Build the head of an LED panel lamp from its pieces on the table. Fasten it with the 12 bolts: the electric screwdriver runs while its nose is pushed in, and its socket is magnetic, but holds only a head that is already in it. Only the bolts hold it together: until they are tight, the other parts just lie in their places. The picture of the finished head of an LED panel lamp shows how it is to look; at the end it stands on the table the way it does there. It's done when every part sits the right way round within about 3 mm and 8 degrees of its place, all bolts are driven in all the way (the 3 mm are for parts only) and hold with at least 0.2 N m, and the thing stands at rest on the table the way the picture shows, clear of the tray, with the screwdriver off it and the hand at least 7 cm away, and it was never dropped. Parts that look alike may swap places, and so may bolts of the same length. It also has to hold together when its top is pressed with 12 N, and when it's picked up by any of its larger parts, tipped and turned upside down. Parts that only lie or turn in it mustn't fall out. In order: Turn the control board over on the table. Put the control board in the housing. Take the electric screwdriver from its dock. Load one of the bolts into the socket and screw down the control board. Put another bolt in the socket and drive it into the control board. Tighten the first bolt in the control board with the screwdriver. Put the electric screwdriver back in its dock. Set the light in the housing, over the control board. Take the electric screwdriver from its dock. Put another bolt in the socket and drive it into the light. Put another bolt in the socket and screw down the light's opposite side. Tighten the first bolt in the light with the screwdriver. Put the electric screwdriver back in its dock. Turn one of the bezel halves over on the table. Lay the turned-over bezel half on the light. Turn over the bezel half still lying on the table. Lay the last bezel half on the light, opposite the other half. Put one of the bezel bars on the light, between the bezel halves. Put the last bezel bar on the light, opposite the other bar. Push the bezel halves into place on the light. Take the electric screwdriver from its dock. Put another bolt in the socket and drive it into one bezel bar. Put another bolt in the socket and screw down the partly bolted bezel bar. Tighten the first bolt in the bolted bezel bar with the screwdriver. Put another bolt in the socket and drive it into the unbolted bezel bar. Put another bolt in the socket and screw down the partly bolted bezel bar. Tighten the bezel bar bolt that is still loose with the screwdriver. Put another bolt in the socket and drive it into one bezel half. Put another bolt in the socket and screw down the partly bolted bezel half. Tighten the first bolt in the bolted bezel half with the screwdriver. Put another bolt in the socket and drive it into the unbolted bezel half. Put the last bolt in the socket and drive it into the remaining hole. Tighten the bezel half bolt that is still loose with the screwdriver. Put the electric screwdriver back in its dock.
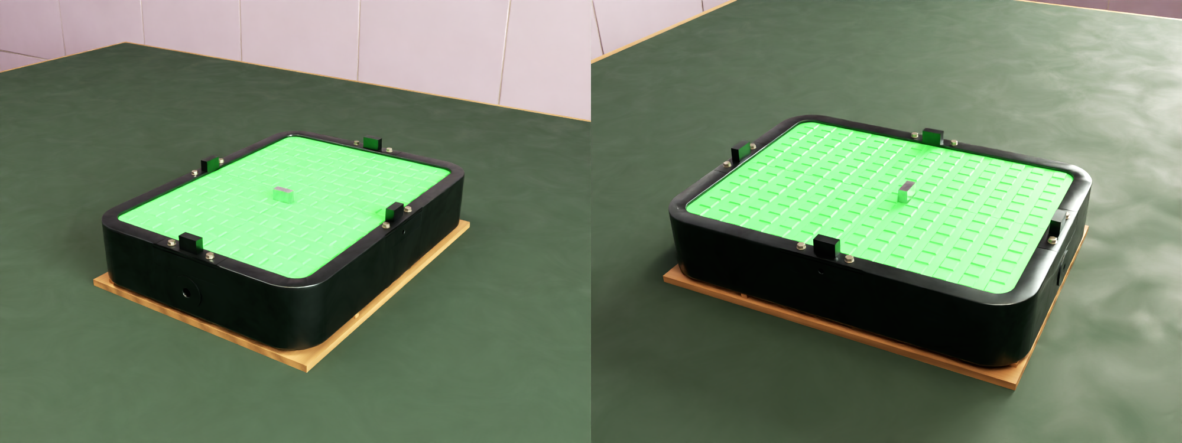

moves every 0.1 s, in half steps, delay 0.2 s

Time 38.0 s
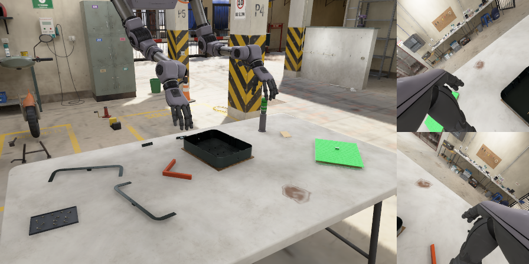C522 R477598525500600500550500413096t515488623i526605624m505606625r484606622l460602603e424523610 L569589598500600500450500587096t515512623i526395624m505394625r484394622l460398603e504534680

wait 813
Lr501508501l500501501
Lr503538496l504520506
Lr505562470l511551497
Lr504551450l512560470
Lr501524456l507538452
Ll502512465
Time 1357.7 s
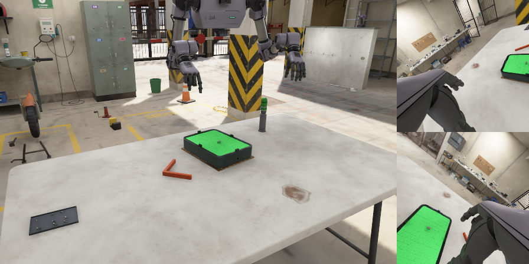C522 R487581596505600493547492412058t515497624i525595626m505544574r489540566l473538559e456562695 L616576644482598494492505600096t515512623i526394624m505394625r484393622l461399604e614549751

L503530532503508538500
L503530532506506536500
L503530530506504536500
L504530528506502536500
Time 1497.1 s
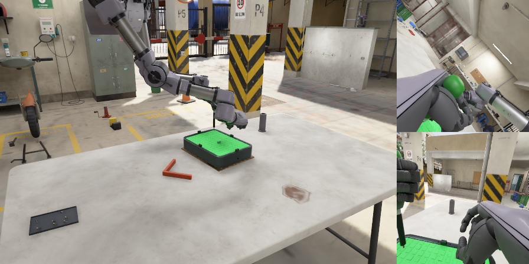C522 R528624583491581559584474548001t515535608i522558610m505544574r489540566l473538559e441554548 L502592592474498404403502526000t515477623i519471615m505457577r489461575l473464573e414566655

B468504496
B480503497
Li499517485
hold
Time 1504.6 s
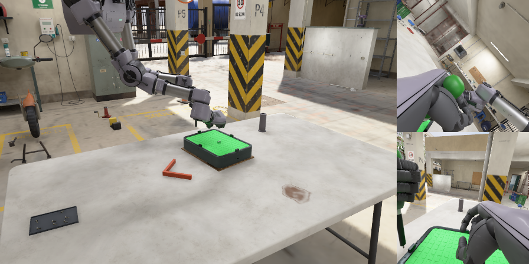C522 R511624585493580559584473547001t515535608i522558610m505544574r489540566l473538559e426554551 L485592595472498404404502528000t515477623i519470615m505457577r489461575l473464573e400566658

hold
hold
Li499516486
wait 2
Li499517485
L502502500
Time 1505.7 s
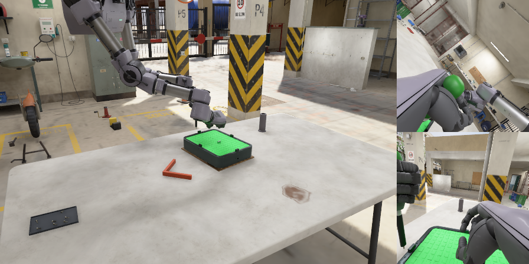C522 R511624585493580559584473547001t515535608i522558610m505544574r489540566l473538559e425554551 L486594595472497404404502527000t515477623i519471615m505457577r489461575l473464573e401565658

L500524500i499517485
L500518500
hold
Li499516486
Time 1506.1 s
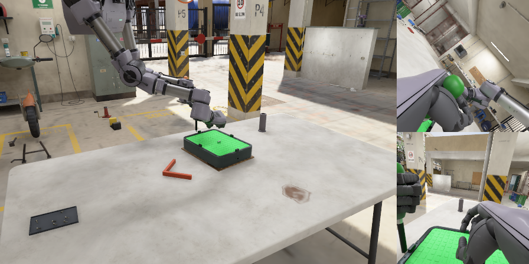C522 R511624585493581559584473547001t515535608i522558610m505544574r489540566l473538559e425554551 L486599595472497404404502528000t515477623i519471615m505457577r489461575l473464573e404565658

hold
hold
Li499517485
hold
L500500500
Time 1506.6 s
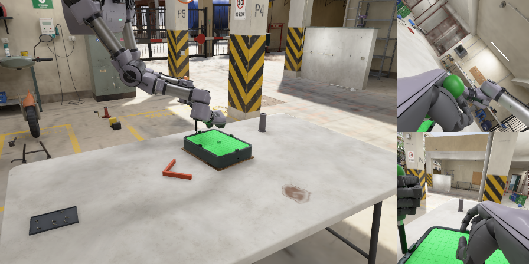C522 R511624585493580559584473547001t515535608i522558610m505544574r489540566l473538559e425554551 L486599595472498404404502528000t515477623i519471615m505457577r489461575l473464573e404565658

L500502500i499516486
hold
L500502500
L500502500i499517485
L500504500
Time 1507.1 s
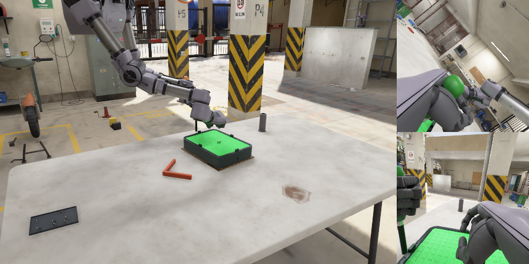C522 R511624585493580559584473547001t515535608i522558610m505544574r489540566l473538559e426554551 L486599595472497404404502528000t515477623i519471615m505457577r489461575l473464573e404565658

hold
L502502500i499516486
L502502500
L502504499
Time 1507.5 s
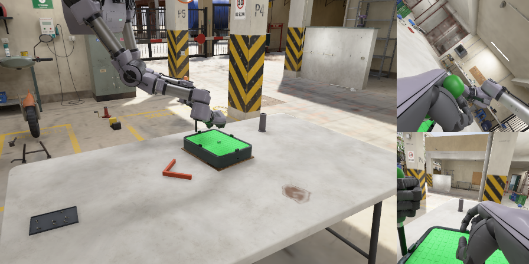C522 R511624585493580559584473547001t515535608i522558610m505544574r489540566l473538559e425554551 L485600595472497404404502528000t515477623i519471615m505457577r489461575l473464573e405565658

Li499517485
L500498500t503483497
Li499516486
hold
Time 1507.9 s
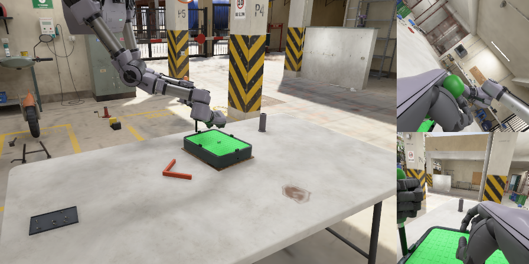C522 R511624585493580559584473547001t515535608i522558610m505544574r489540566l473538559e426554551 L486600595473498404404501527000t515477624i519471615m505457577r489461575l473464573e405565658

hold
hold
L500500500
hold
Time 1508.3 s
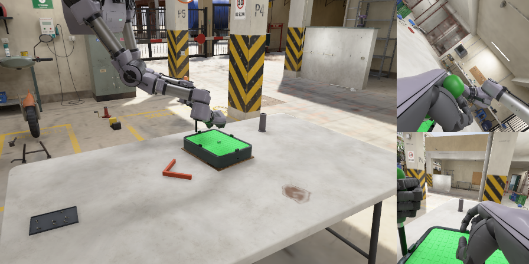C522 R511624585493580559584473547001t515535608i522558610m505544574r489540566l473538559e426554551 L486600595472498404404502528000t515477624i519470615m505457577r489461575l473464573e405565658

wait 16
Lt504483496
hold
hold
Li499517485
hold
hold
hold
hold
hold
hold
hold
hold
hold
hold
hold
hold
L500498500
L500496500
L500494500
L500494500
L498496500
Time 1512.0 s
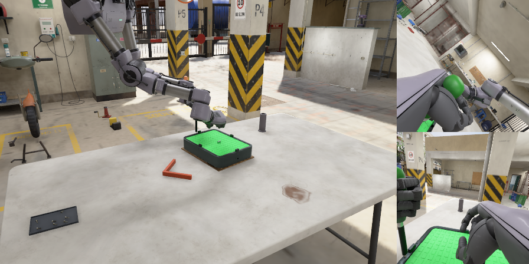C522 R511624585493580559584473547001t515535608i522558610m505544574r489540566l473538559e426554551 L486600595472498404404502528000t515477623i519471615m505457577r489461575l473464573e405565658

hold
L500498500
hold
hold
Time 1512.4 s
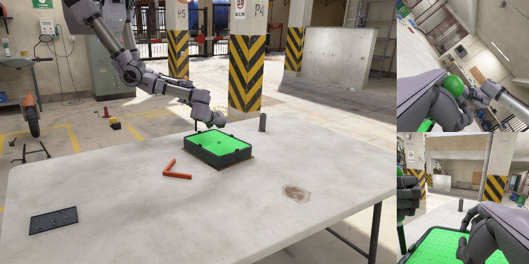C522 R511624585493580559584473547001t515535608i522558610m505544574r489540566l473538559e426554551 L485599595472498404404502527000t515477623i519471615m505457577r489461575l473464573e404565658

hold
hold
hold
hold
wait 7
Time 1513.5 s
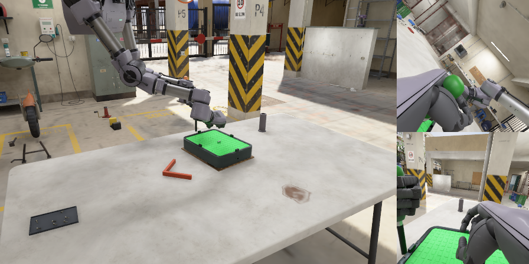C522 R511624585493580559584473547001t515535608i522558610m505544574r489540566l473538559e426554551 L485599595472498404404502528000t515477623i519471615m505457577r489461575l473464573e404565658

hold
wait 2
Li499517485
hold
hold
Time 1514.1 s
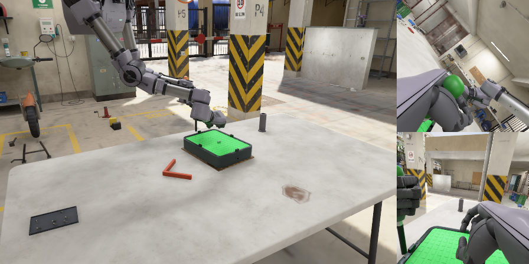C522 R511624585493580559584473547001t515535608i522558610m505544574r489540566l473538559e426554551 L485599595472498404404502528000t515477623i519471615m505457577r489461575l473464573e404565658

hold
hold
hold
hold
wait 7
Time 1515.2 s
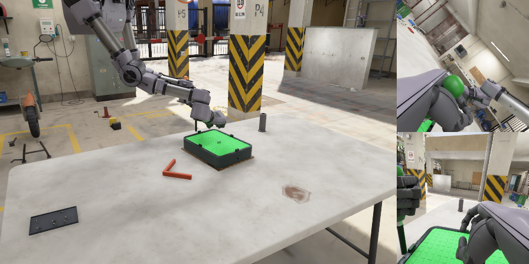C522 R511624585493580559584473547001t515535608i522558610m505544574r489540566l473538559e426554551 L485599595472498404404502528000t515477623i519471615m505457577r489461575l473464573e404565658

hold
hold
hold
hold
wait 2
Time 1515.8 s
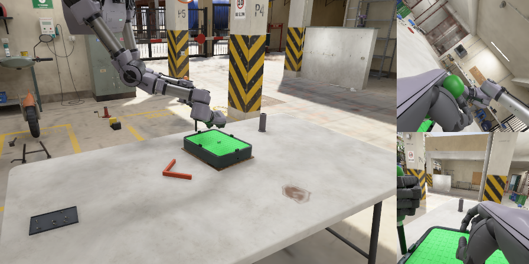C522 R511624585493580559584473547001t515535608i522558610m505544574r489540566l473538559e426554551 L485599595472498404404502528000t515477623i519471615m505457577r489461575l473464573e404565658

R500502500 L500500500
R500504500e500506500 L500504500
R500508500 L500508500
R500510500e500510500 L500508500e502510500
L502504500
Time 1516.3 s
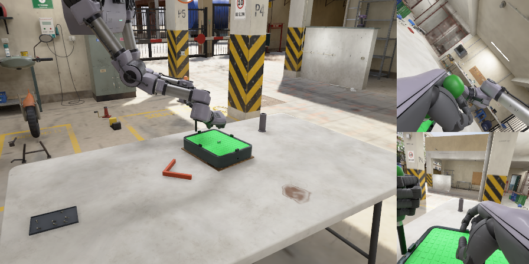C522 R511625585492580559584473547001t515535608i522558610m505544574r489540566l473538559e426555551 L485600595472498404404502528000t515477623i519471615m505457577r489461575l473464573e404566658

hold
hold
hold
hold
hold
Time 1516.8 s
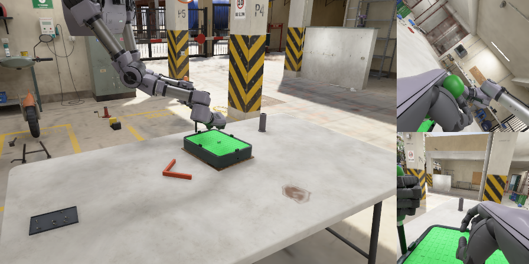C522 R511625585493580559584473547001t515535608i522558610m505544574r489540566l473538559e426555550 L485601595472498404404502528000t515477623i519471615m505457577r489461575l473464573e404567658

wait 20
Li499517485
B500499501
B501498502
B501497502
Li499517486
hold
hold
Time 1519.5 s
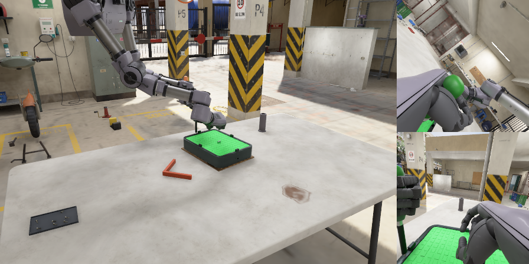C522 R512625584492581559584473547001t515535608i522558610m505544574r489540566l473538559e426555550 L486601595473498404404502527000t515477623i519470615m505457577r489461575l473464573e404567657

Lt504484497
hold
hold
Li499517485
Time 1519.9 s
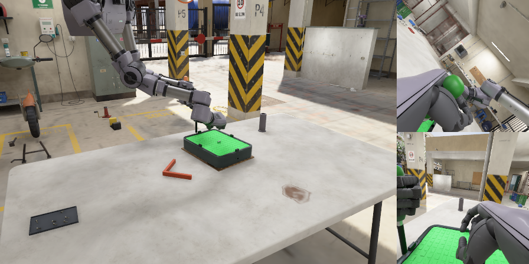C522 R512625584492580559584473547001t515535608i522558610m505544574r489540566l473538559e426555550 L486601595473498404404502527000t515477623i519470616m505457577r489461575l473464573e404567657

hold
hold
hold
hold
hold
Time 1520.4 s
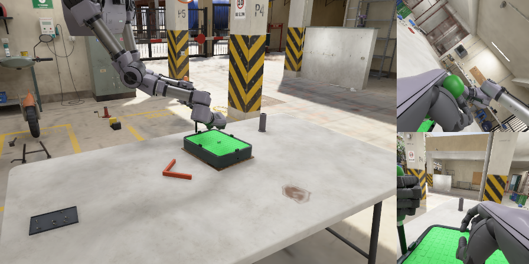C522 R512625584492580559584473547001t515535608i522558610m505544574r489540566l473538559e426555550 L486601595473498404404502527000t515477624i519471615m505457577r489461575l473464573e404567657

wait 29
B500501500
hold
hold
hold
hold
hold
hold
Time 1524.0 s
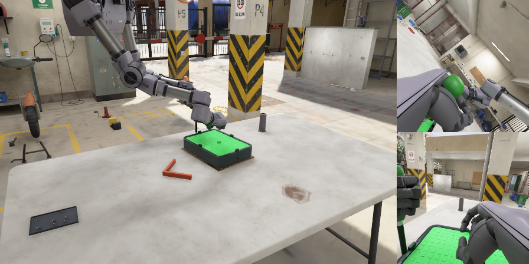C522 R512625585492580559584473547001t515535608i522558610m505544574r489540566l473538559e426555550 L486601595473497404404502527000t515477624i519471615m505457577r489461575l473464573e404567658

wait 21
Li499517485
hold
Li499516486
hold
hold
hold
hold
R500502500 L500502500
R500506500e500506500 L500506500e500506500
R500508500 L500506500
hold
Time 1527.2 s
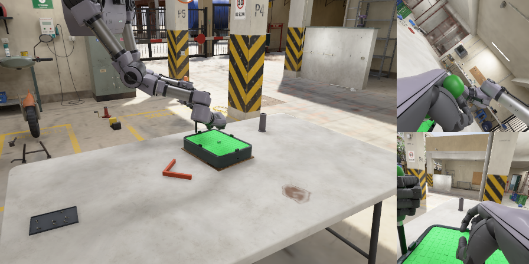C522 R512626585492580559584473547001t515535608i522558610m505544574r489540566l473538559e426556550 L486601595473497404404502527000t515477624i519471615m505457577r489461575l473464573e404567658

hold
hold
hold
hold
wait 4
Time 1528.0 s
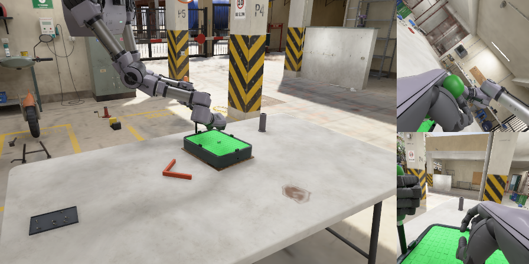C522 R512627585492580559584473547001t515535608i522558610m505544574r489540566l473538559e426556550 L486602595473498404404502527000t515477624i519471615m505457577r489461575l473464573e404567658

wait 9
R500502500e498506501 L502502500
R500506500e498512501 L502506500
R500510500e500514500 L500512500
hold
hold
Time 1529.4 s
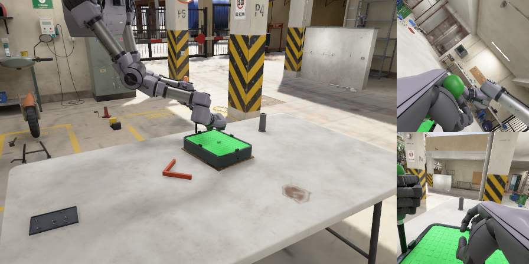C522 R511628585492581559584473547001t515535608i522558610m505544574r489540566l473538559e426558550 L486602595473498404404502527000t515477624i519471615m505457577r489461575l473464573e404569657

hold
hold
hold
Lt503483496
